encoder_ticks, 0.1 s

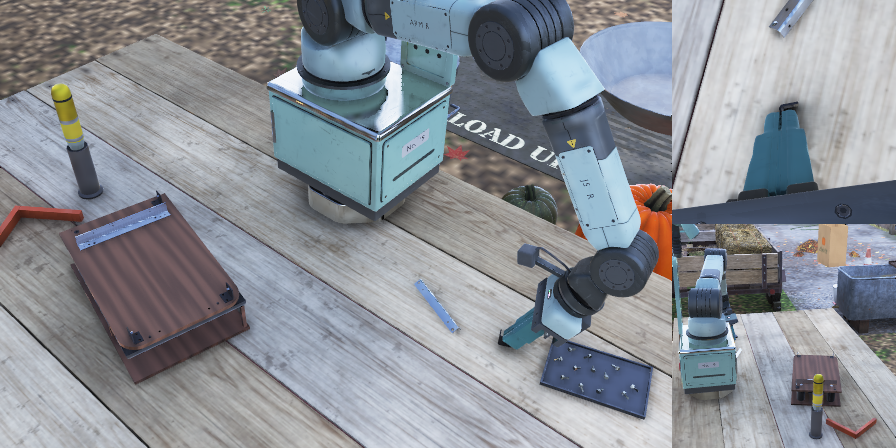R joints -80 71 3 74 -21 63 -19, 134 435 25, 20 -46 -86, -92 -40 0, 0. Camera 835 708 871, -56 -51 -66, -67 75 -1
1143,2859,2079,2887,1814,2761,1835,0

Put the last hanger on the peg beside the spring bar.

1162,2834,2092,2922,1816,2728,1818,0
